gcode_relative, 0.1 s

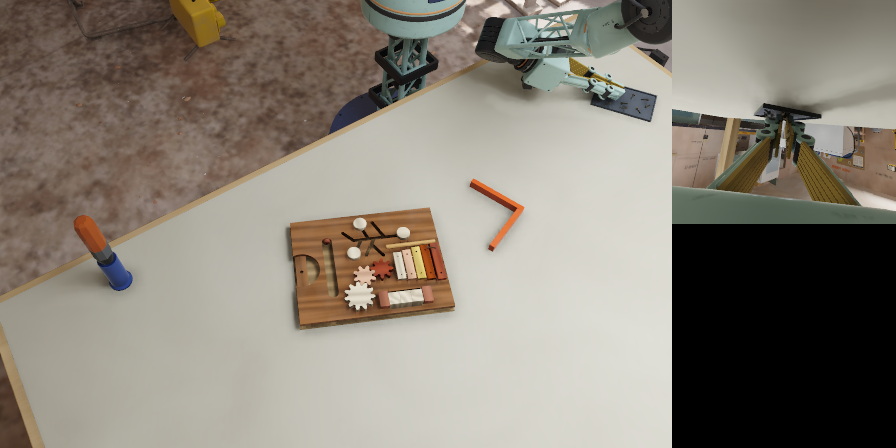R 530 238 26, 60 71 -36, -76 65 0, 6. Base. Camera 1098 -937 1103, -47 29 -83, 54 84 -1

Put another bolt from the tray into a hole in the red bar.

G91 G1 X1.7 Y-4.8 Z10.8 A0.6 B0.8 C-0.7 S0.4
